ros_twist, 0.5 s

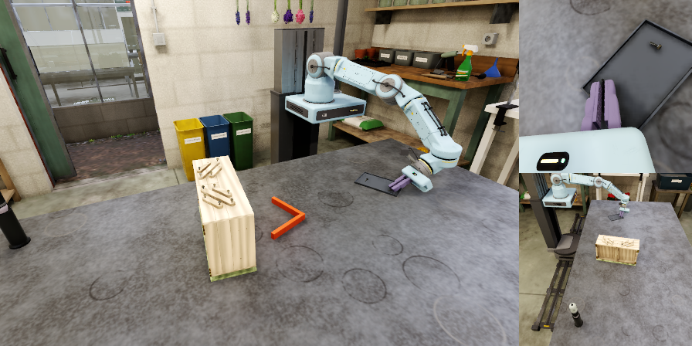R 709 -118 17, -19 -81 -55, -97 23 0, 6. Base. Camera 1276 -854 521, -81 34 -48, 40 92 -2

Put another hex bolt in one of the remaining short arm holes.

twist: {linear: {x: 0.000, y: 0.000, z: 0.025}, angular: {x: 0.00, y: 0.00, z: 0.00}}
gripper: {position: 0.000}
cmd_vel: {linear: {x: 0.000, y: 0.000}, angular: {z: 0.000}}
